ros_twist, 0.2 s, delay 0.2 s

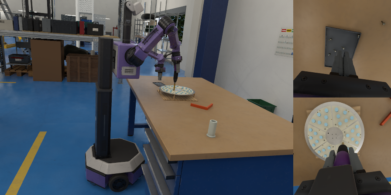R 467 -79 226, 20 -2 -98, -4 -100 1, 36. L 494 356 54, 0 -12 -99, 100 4 0, 6. Base. Camera -311 -1701 523, 30 91 -29, 95 -29 8

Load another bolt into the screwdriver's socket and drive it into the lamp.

right_twist: {linear: {x: 0.000, y: 0.000, z: 0.000}, angular: {x: 0.00, y: 0.00, z: 0.00}}
right_gripper: {position: 0.000}
left_twist: {linear: {x: -0.006, y: 0.003, z: -0.001}, angular: {x: -0.09, y: 0.04, z: -1.33}}
left_gripper: {position: 0.008}
cmd_vel: {linear: {x: 0.000, y: 0.000}, angular: {z: 0.00}}
